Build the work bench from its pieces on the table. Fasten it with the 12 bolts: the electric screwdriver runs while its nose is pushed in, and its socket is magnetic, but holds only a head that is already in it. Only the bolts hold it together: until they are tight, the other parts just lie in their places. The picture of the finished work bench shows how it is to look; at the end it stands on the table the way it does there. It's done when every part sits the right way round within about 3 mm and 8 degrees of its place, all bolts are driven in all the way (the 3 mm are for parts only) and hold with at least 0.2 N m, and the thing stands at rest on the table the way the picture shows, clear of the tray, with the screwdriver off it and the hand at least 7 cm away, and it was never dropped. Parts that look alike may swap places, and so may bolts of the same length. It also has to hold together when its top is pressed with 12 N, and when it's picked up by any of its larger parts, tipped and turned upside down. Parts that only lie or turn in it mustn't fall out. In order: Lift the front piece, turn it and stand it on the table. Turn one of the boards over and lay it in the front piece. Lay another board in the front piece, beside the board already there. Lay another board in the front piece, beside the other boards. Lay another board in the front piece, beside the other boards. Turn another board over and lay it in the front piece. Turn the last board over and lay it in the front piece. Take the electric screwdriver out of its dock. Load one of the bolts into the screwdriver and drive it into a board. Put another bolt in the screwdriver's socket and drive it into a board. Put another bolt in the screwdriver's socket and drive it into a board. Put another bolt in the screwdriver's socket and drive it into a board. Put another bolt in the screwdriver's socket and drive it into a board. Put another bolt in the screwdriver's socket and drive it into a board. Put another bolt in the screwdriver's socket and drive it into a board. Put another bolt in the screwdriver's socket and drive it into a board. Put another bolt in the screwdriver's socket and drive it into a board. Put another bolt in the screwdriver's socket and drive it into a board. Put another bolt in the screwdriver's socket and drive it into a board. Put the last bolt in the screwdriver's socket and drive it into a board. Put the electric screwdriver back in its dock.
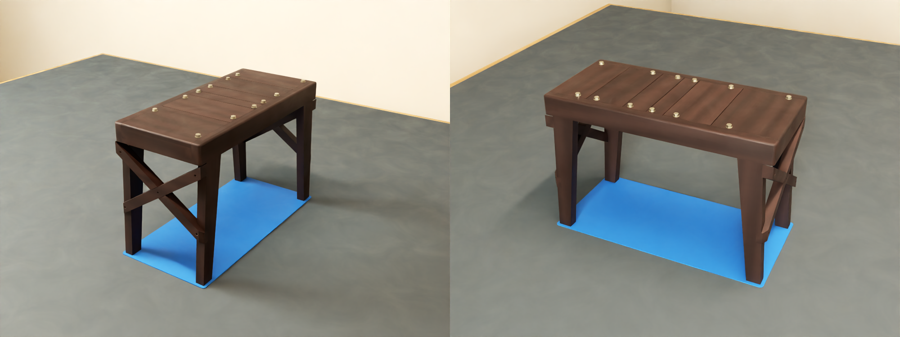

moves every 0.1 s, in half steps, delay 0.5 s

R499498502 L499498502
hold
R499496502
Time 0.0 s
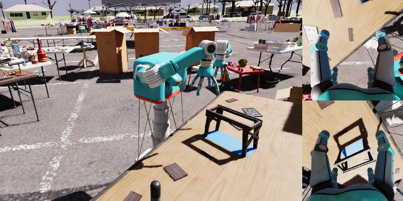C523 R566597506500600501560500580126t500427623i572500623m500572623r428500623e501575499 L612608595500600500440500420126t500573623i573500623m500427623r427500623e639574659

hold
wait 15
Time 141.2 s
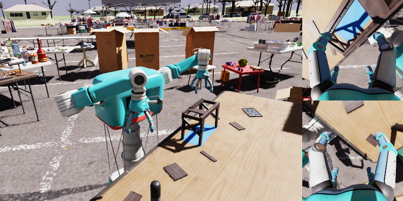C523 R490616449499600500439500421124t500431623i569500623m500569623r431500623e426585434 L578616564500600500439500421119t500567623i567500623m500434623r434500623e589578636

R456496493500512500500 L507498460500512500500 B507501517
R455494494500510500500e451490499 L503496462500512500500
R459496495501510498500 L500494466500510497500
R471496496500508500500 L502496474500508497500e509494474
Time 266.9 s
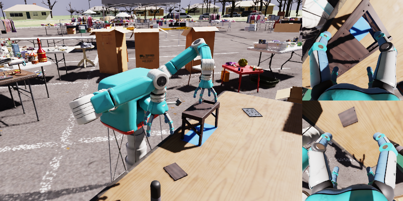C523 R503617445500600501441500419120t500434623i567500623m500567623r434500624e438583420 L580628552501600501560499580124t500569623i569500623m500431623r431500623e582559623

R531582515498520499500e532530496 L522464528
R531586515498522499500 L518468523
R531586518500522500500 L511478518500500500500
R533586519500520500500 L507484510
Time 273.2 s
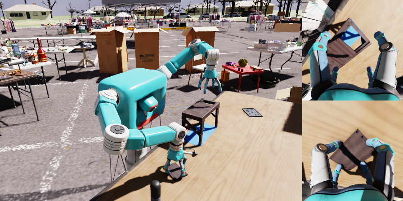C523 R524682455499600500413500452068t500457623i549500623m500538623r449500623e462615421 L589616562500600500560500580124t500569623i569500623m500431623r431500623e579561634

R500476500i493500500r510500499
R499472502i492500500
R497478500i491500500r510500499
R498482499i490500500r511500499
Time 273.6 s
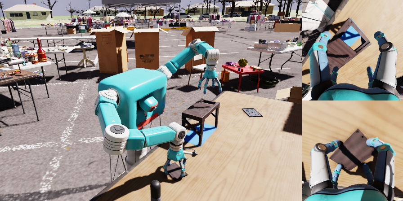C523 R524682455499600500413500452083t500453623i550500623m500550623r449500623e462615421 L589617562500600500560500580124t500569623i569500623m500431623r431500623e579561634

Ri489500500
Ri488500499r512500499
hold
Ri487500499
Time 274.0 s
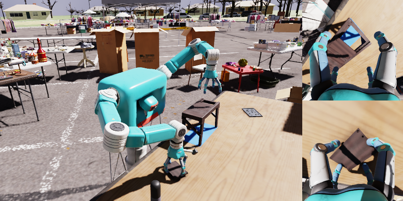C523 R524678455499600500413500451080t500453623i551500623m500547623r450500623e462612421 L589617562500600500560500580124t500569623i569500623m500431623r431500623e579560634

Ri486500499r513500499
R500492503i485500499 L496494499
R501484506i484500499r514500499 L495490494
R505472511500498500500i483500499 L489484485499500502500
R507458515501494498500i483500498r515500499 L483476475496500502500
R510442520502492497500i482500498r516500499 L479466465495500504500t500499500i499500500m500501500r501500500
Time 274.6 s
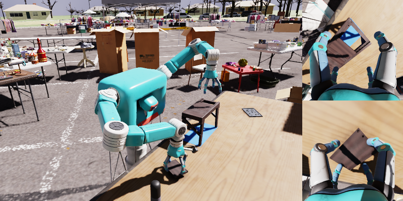C523 R524677455499600500413500451080t500453623i551500623m500547623r451500623e462611421 L589616562500600500560500580124t500569623i569500623m500431623r431500623e579560634

R514426525502492497500i481500498 L474456454491500506500
R517418527505492496500i481500498r517500499 L470452449489500509500
R519414529509490494500i480500498r518500499 L469450448483498513500
R519416529510490493500r519500499 L468450445478498516500t500499500r501500500e494488481
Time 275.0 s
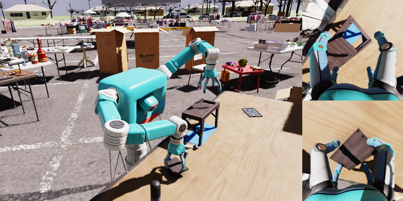C523 R526672457500600501414500450080t500453623i551500623m500547623r450500623e463609421 L587614559499600499560501580124t500569623i569500623m500431623r431500623e579559632

R516420529510490490500i480500497r520500498 L468448445473500520500
R514426525511492491500i479500497 L470448443467500525500i499500500m500501500
R512432521513492489500r521500497 L471450444462498529500
R511438518513492489500i478500497r522500497 L473454448458498531500
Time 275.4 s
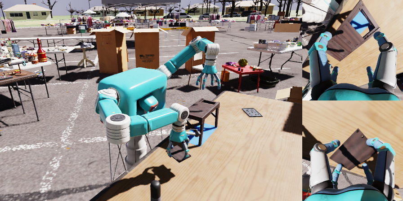C523 R529656463503600505417505444080t500453623i550500623m500547623r450500623e466602422 L581604548493599490559512580122t500568623i568500623m500432623r432500623e579556625

R510444517513494489500r523500497 L473456453455500531500
R510448517513496489500i477500497 L473458456453500535500
R508452516511494488500i477500496r524500496 L476462458453500535500
R507454515511494488500i476500496r525500496 L477466461453500535500
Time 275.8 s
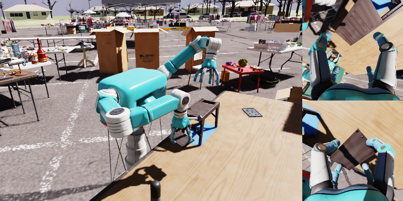C523 R533640468510599514422516440080t500453623i550500623m500547623r449500623e467597423 L574594534476591467554541574120t500567623i567500623m500433623r433500623e580556623

R508458513513496489500e493488500 L478466462451500536500
R508460513513496489500i475500496r526500495 L480468466451500536500e522546506
R506460512513496489500r527500495 L482472467454500536500
R506460512511496488500i474500496 L481474469458500531500
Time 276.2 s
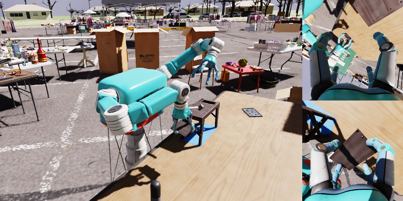C523 R535629472517596523426528438080t500453623i550500623m500547623r449500623e466595423 L568585523456566439539575554120t500567623i567500623m500434623r433500623e583562627

R505466511513496489500i473500495r528500494 L479482468466500527500
R506464512513496489500 L481484471473500520500
R505466511511498488500i472500495r529500494 L482490477482500514500
R503466512511498488500r530500494 L485492484490500507500
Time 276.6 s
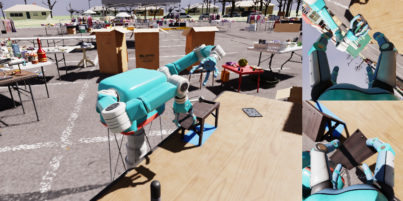C523 R537620475523591533431539439080t500453623i550500623m500547623r450500623e464592423 L564577515444528422516596522120t500567623i567500623m500434623r433500623e588572628

R503468512514496488500i471500494r530500493 L488494489
R505470511514496488500r531500493 L492496494
R505470511513498489500i470500494 L494496498
R505470511511498488500r532500493
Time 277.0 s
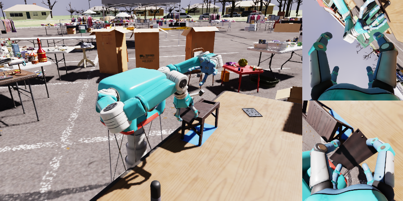C523 R539614477530586541436550441080t500453623i550500623m500547623r450500623e463592422 L561574508442502419501600502120t500567623i567500623m500434623r433500623e593583624

R506470509512498487500i469500493r533500492
R504470508512498487500
R503472510513498489500i468500493r534500492
R503472510513496489500i467500493
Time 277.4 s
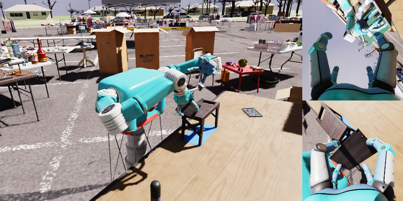C523 R540607480536579550442561446080t500453623i550500623m500547623r450500623e462594422 L559574506442500419500600500120t500567623i567500623m500434623r433500623e594584622

R503474510511496488500i467500492
R504474508511498488500i466500492r535500491
R503476510511498488500
R503474510514498488500i465500492r536500491
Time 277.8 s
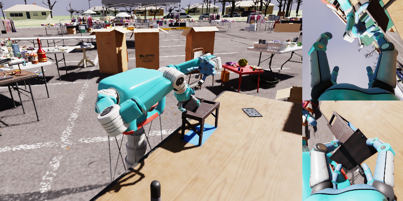C523 R542601482542570558449571451080t500453623i550500623m500547623r450500623e461595421 L559574506442500419500600501120t500567623i567500623m500434623r433500623e594583622

R504474508514498488500i465500491
R504476508511500488500i464500491
R502476507511500488500r537500491
R501476508511498488500
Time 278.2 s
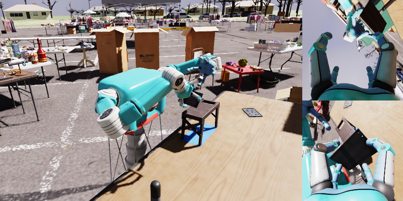C523 R543596483546561565456579456080t500453623i550500623m500547623r450500623e461598421 L559574506442500419500600501120t500567623i567500623m500434623r433500623e594583622

R502478507511498488500i463500491r538500491
R502478507514500488500r538500490
R501476508514500488500i462500490r539500490
R501478508511498488500
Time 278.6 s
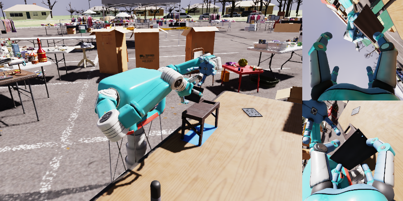C523 R544592485550551570464586464080t500453623i550500623m500547623r450500623e461601421 L559574506442500419500600501120t500567623i567500623m500434623r433500623e594583622

R504478508511498488500
R504480508511500488500i461500490r540500490
R502478507511500488500
R501478508511500488500
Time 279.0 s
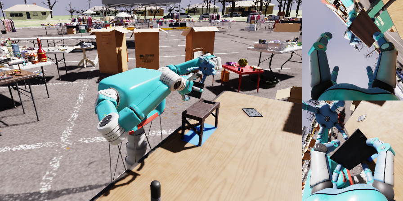C523 R545587487554539575472592472080t500453623i550500623m500547623r450500623e461604420 L559574506442500419500600501120t500567623i567500623m500434623r433500623e594583622

R501480508513500489500i460500490r541500490
R502480507514498488500r541500489
R502478507512498487500i460500489
R504478508511500488500i459500489
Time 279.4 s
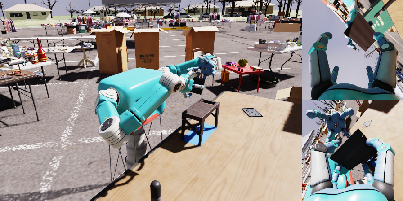C523 R546583488556528578480596480080t500453623i550500623m500547623r450500623e462608421 L559574506442500419500600501120t500567623i567500623m500434623r433500623e594583622

R503478510511500488500
R505480511511500488500
R507484515511500491500
R507486517507500493500
